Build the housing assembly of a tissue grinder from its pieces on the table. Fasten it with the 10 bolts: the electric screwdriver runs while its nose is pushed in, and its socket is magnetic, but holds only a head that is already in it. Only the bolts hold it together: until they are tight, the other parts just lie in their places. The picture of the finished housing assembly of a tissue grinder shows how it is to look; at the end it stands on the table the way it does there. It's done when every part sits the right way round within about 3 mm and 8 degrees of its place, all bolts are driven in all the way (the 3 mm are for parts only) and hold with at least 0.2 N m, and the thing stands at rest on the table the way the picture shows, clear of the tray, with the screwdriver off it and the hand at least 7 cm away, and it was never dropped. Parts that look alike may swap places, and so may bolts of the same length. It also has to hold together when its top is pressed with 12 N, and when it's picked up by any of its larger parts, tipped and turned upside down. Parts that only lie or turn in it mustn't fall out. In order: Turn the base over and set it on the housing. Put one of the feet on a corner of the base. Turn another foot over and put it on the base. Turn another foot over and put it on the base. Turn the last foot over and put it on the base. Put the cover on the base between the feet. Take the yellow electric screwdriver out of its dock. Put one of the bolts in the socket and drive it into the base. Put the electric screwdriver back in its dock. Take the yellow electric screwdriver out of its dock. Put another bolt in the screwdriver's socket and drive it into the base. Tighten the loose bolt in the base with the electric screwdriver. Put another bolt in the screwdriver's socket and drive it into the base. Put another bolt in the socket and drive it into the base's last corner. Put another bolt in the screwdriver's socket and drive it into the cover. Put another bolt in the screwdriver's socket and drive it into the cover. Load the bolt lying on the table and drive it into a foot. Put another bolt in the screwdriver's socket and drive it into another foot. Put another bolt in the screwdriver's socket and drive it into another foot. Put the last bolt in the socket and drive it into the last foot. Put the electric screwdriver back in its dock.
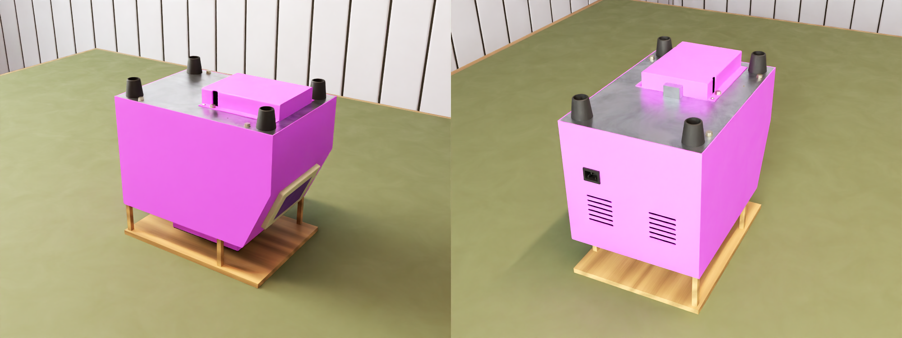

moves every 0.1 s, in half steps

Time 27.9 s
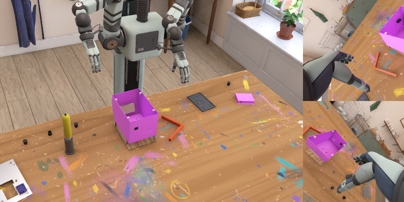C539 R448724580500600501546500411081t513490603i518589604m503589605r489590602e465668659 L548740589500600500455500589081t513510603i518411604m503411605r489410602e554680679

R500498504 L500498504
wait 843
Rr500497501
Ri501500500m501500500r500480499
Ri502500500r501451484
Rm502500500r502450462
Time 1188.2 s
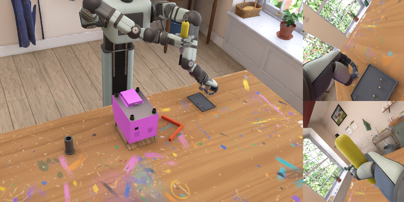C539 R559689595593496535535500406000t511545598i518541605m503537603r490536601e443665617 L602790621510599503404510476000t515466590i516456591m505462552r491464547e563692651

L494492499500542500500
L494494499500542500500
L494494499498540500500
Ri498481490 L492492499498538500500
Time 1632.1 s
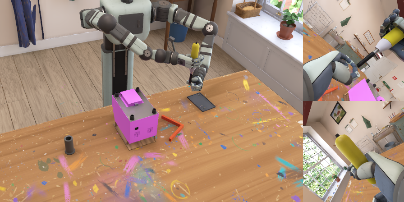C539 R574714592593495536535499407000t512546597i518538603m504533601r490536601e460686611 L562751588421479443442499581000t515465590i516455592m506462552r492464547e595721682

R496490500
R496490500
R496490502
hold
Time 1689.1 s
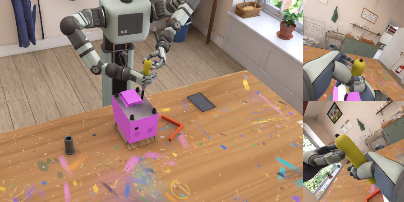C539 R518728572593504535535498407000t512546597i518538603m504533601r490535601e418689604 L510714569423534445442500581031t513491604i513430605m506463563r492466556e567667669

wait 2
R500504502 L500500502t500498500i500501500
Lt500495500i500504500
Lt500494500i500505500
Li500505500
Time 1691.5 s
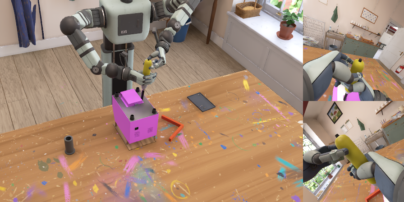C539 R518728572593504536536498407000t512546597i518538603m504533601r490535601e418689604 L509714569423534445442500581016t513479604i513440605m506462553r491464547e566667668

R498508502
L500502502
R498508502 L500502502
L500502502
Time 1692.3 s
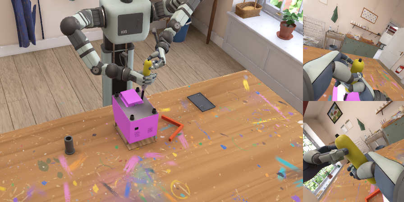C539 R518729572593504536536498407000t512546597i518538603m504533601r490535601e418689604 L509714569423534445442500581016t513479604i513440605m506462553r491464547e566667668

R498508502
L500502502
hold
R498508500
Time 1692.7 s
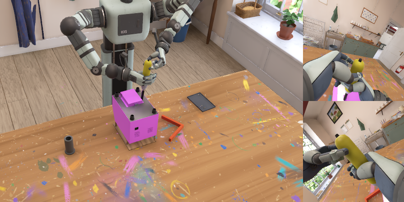C539 R518729572593504536536497407000t512546597i518538603m504533601r490535601e418690604 L509715569423534445442500581016t513479604i513440605m506462553r491464547e566667668

hold
hold
L500500502
R498508502
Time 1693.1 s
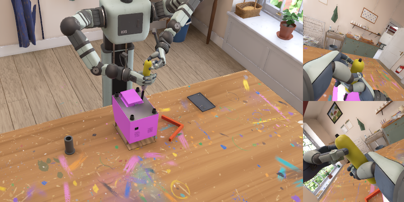C539 R518729572593504536536497407000t512546597i518538603m504533601r490535601e419690604 L509715569423534445442500581016t513479604i513440605m506462553r491464547e566667668

L500502502
hold
R498508500
hold
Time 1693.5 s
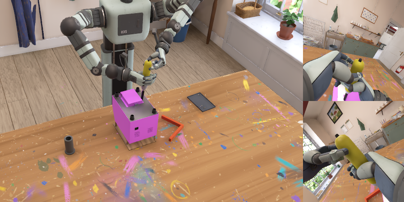C539 R518730572593504536536497407000t512546597i518538603m504533601r490535601e419690604 L510715569423534445442500581016t513479604i513440605m506462553r491464547e566667668

L500502502
hold
hold
R498508502
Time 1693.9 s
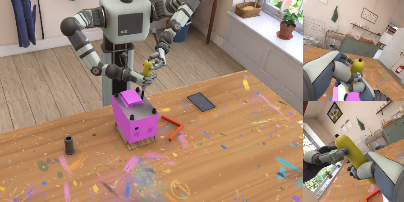C539 R518730572593504536536497407000t512546597i518538603m504533601r490535601e419690604 L510715569423534445442500581015t513479604i513440605m506462553r491464547e566667667

hold
L500502500
R498508500
hold
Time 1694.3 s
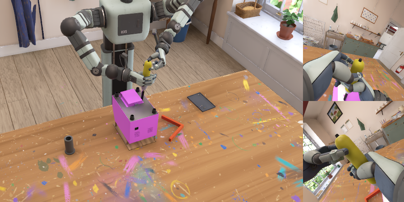C539 R518730572593504536536497407000t512546597i518538603m504533601r490535601e419690604 L510716569423534445442500581016t513479604i513440605m506462553r491464547e566668667

R498508502
L500500502
hold
L500500502
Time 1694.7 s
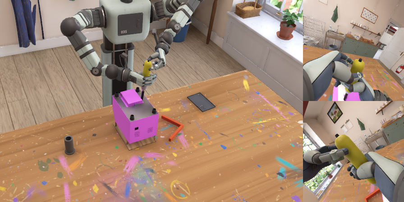C539 R518730572593504536536497407000t512546597i518538603m504533601r490535601e419690604 L510716569423534445442500581016t513479604i513440605m506462553r491464547e566668667

hold
hold
hold
hold
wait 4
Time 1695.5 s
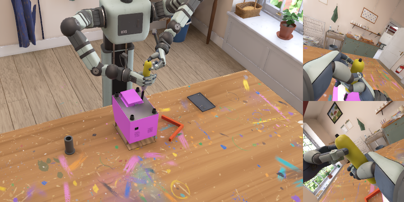C539 R518730572593504536536497407000t512546597i518538603m504533601r490535601e419690604 L510716569423534445442500581016t513479604i513440605m506462553r491464547e566668667

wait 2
Lt503464483
hold
R498506500
R498504500 L500498502
R498502500 L500496502
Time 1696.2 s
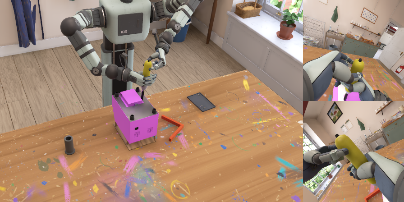C539 R518730572593504536536497407000t512546597i518538603m504533601r490535601e419690604 L510715569423534445442500581016t513479604i513440605m506462553r491464547e566668667

R496500500 L500494502t502473490i504527490
R496498500 L500494502t500492498i501508498
L500494502t500501500i500499500
hold
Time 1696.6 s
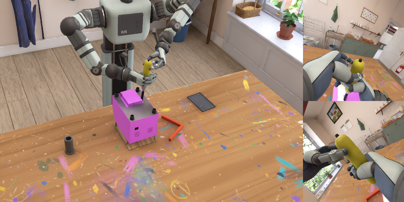C539 R518729572593504536536498407000t512546597i518538603m504533601r490535601e418690604 L510715569423534445442500581018t513481604i512439605m506462553r491464547e566667668

R498502502
R498502502 Lt500500499i501500500
L502496504t500503500i500497500
L509492509t500508500i500493500m500501503r500501503
L520490518t500511500i500490500m500500505r500501504
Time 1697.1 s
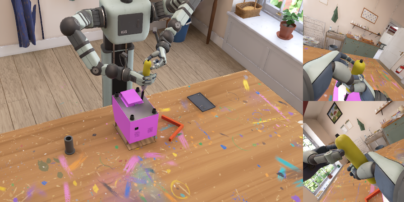C539 R518729572593504535536498407000t512546597i518538603m504533601r490535601e418690604 L511714570424534445442500581026t513487604i513433605m506463554r491464548e567667669

L535484528t500509500i500492500m500500505r500501504
L548478537t500505500i500496500m500500505r501501505
L559472542i500499500m500501504
L561472544i500501500m500501504r500501504
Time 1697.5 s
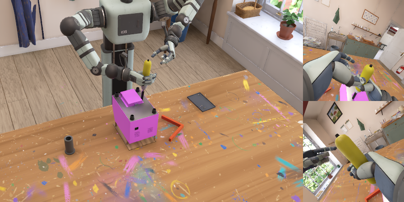C539 R518729572593504535535498407000t512546597i518538603m504533601r490535601e418690604 L522709578424534445441500581036t512494604i513427605m506463561r492466554e574665679

L548478537r500501502
L533484525t500499500
L515492512
hold
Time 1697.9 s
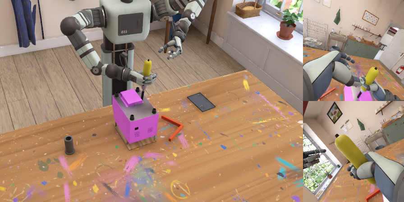C539 R518729572593504535536498407000t512546597i518538603m504533601r490535601e418690604 L528706582423534445442500581035t513493604i513428605m506464562r492466555e580665687

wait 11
Ri498483490
hold
hold
Ri498483491
hold
hold
hold
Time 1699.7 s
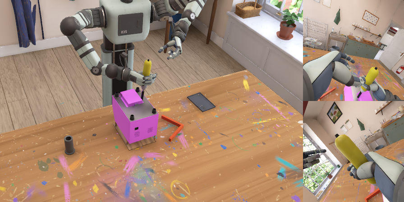C539 R518729572593504535535498407000t512546597i518539604m504533601r490535601e418690604 L528706582424534445442500581035t513493604i513428605m506464562r492466555e580665687

Ri498481489
hold
hold
Ri498482490
hold
hold
Rr500499499
hold
hold
hold
hold
hold
Ri498481489r500499500
hold
hold
hold
Rr501498499
hold
hold
hold
hold
hold
hold
hold
hold
hold
hold
hold
hold
hold
hold
Rt505517490
hold
hold
hold
hold
Ri498481489
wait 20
Ri498481488r501499500
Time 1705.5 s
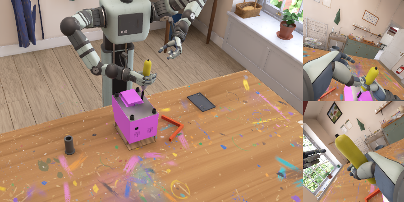C539 R518729572593504535535498406000t512546597i517539603m504533601r490536601e418690604 L528706582424534445442500581035t513493604i513428605m506464562r492466555e580665687

hold
hold
Ri498482490
Ri498483490
hold
Ri498481489
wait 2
R498500502
R500498502
R500496502
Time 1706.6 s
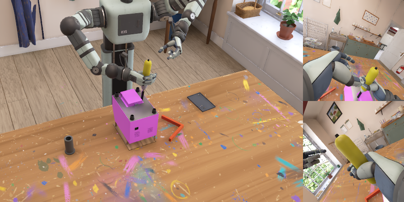C539 R518729572593504535535498406000t512546597i517539603m504533601r491536601e418689604 L528706582424534445442500581035t513493604i513428605m506464562r492466555e580665687

R500490502
R500486502
R500484504
R501484506
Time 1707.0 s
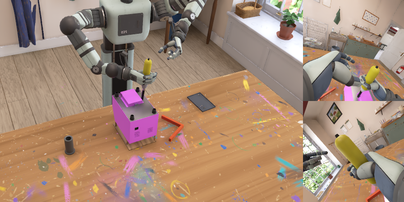C539 R519727572594503535535498406000t512546597i517538603m504533601r491536601e418689604 L528706582424534445442500581035t513493604i513428605m506464562r492466555e580665687

hold
hold
hold
hold
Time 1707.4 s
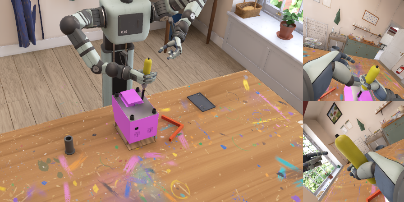C539 R519727572594503535535498406000t512546597i517538603m504533601r491536601e418688604 L528706582424534445442500581035t513493604i513428605m506464562r492466555e580665687

hold
Rr500498499
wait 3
Lt500501500i500499500
Lt500504501i500495501
Lt500510501i500489500
Lt500514499i500486498
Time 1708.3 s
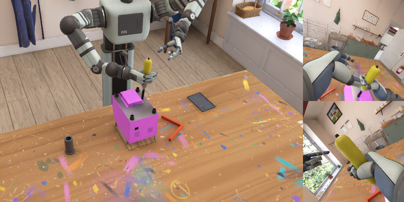C539 R519727572594503535535498406000t512546597i517538603m504533601r490536601e418688604 L528706582424534445442500581046t512500605i513420606m506464562r492466555e580665687

Lt500513498i500489498
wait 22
Rt505516491
hold
hold
hold
hold
hold
hold
hold
hold
hold
hold
hold
hold
hold
hold
hold
R500496502 L500502502500502498500t500497501i500502501
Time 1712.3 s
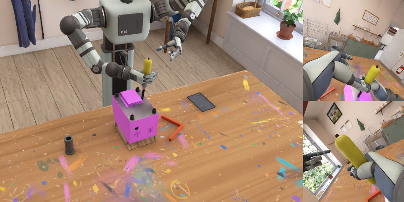C539 R519727572594503535535498406000t512546597i517538603m504533601r490536601e418688604 L528706582424534445442500581061t512511603i512411604m506464562r492466555e580665687

R500492502 L506510501502506496500t500494501i500506501
R500488502 L514524500505510489500t500492500i500509499
R500484504 L524544501510516483500t500490495i500510494
R498480504 L532560501514524476500t500489490i500509490
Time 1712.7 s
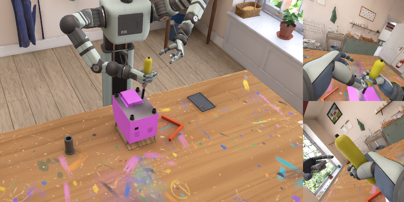C539 R519725572594503535535498406000t512546597i517538603m504533601r490536601e418687605 L531712582423542452448501585046t512501603i513422603m506464562r492466555e581667687

R498476504 L540574500513530470500t500490488i500509489
R498476504 L544582497512534464500t501490491i501509493
R500476502 L544586497512534462500t501490495i501509496
R498478502 L542588497510534463500t501490498i501510499
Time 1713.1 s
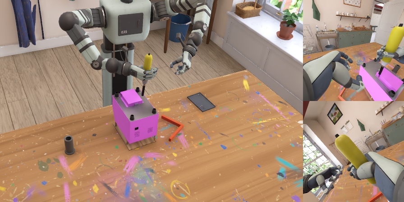C539 R519721572594503535535498406000t512546597i517538603m504533601r490536601e417684606 L539728582426561473467502594029t513489592i513433592m506464562r492466555e582671681

R498484502 L540588498506534463500t501490499i501510499
R498490504 L540586500504534461500t501491500i501510500
L540586500502532462500i501505500
R498496502 L540588500498532462500t500496500i500505500
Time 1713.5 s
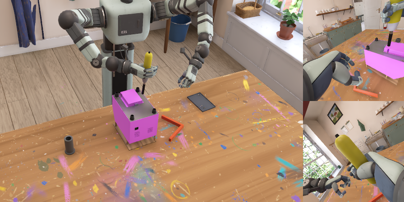C539 R519719572594503535535498406000t512546597i517538603m504533601r490536601e416683607 L550751581445583495496503600010t514477591i515446592m506464562r492466555e579677671

L540588502496534462500t500497500i500501500
L542588501494534462500t500498498i501508497m500500499r500500499
L540588502492534463500t501490494i503515492m500500497r500500498
L538588502488534463500t502484490i504519488r500500497
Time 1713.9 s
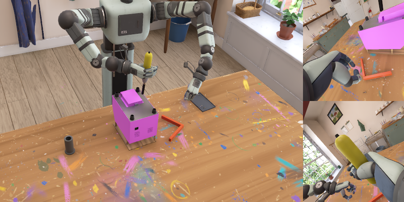C539 R519719572594503535535498406000t512546597i517538603m504533601r490536601e416683607 L560771581470595502523505597000t515472589i516454588m506464561r492466554e576686662

L536588502486532465500t502487493i502510494m500500497
L535588504487530469500t500504504i498490506m499500502r500500502
L529582505487524475500m499500502
L521574504490516483500m500500502
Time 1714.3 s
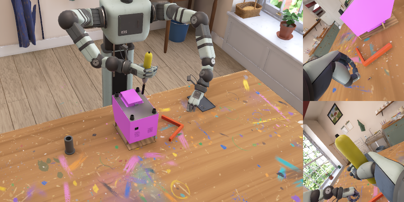C539 R519719572594503535535498406000t512546597i517538603m504533601r490536601e416683607 L568790581492600497545506589000t515470589i516452591m505464561r492467555e574698656

L510562503495510490500i499497501m500500501
L504546502m500500501
L500528502
L498516502
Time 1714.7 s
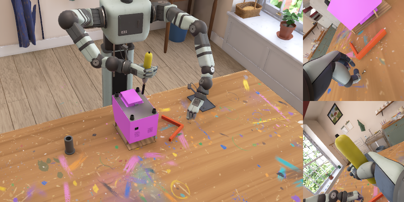C539 R519719572594503535535498406000t512546597i517538603m504533601r490536601e416683607 L570801581496600496549506587003t515472591i515449592m505464562r492466555e573707654

hold
hold
hold
hold
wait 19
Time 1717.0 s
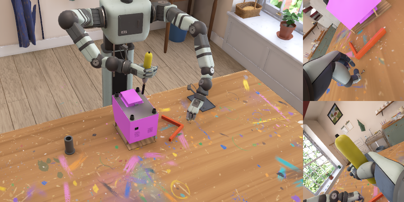C539 R519719572594503535535498406000t512546597i517538603m504533601r490536601e416683607 L570802581496600495549506587003t515472591i515449592m505464562r492466555e573708654

L500502502
L500510502500502498500
L500520504500504498500
Rr500498499 L501530506500506500500
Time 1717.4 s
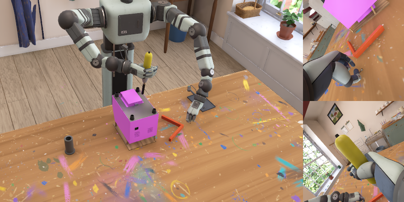C539 R519719572594503535535498406000t512546597i517538603m504533601r490536601e416683607 L570805581497600495551505586003t515472591i515449592m505464562r492466555e573711654

L503530506
L503524506500504500500
Rr501498499 L500514504
L498508502
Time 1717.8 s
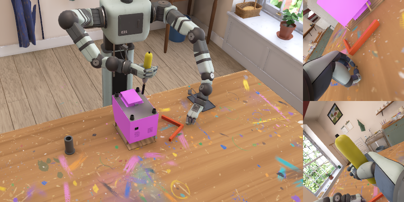C539 R519719572594503535535498406000t512546597i517538603m504533601r490536601e416683607 L571810581497600496553505585003t515472591i515449592m505464562r492466555e573717654

L498502502
hold
hold
Rr500499499 Lt499500500
hold
Lt499501500
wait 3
Rr500499500 Li500499500
Lt500501501
hold
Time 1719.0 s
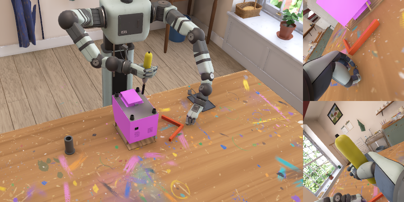C539 R519719572594503535535498406000t512546597i517538603m504533601r490536601e416683607 L571810581497600496553505585004t514472590i515448592m505464562r492466555e573718654

Rr501498499
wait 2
R500496504r500499500 Lt500499501i500502500
R505492508 L500502504t500499500i500502499
R513488511 Lt501496498i501504498m500500498r500500498
R526480517500500500500r501498499 Lt501494498i501505498m500500497
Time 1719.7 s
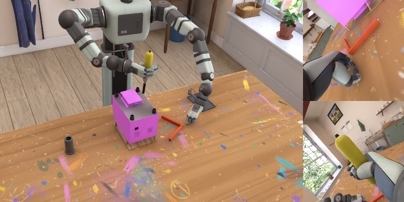C539 R520718573594503535535498406000t512546597i517538603m504533601r490537601e417682607 L571811581497600496553505585001t515471589i515450591m505464562r492466555e573718654

R537470522r501497499 L498502502t500497499i500503499r500500497
R543462528500500498500 Lt500497499i500503499m500500497
R548458531502500498500r500498499 Lt500497500r500500498
R550458533502500498500 Li500503500m500500497r500500498
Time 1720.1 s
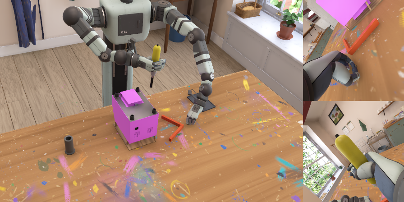C539 R529711578593501536536499407000t512546597i517538603m504533601r490536601e422678608 L571811581497600496553505585000t515467588i516454589m505464558r492466552e573719654

R552458535500500498500 L498498502r500500498
R552460533500500498500 Lt500497499i500503499m500500497r500500498
R552458531502502498500 Lt501496499i501504499r500499498
R550458533502502498500 Lr500499498
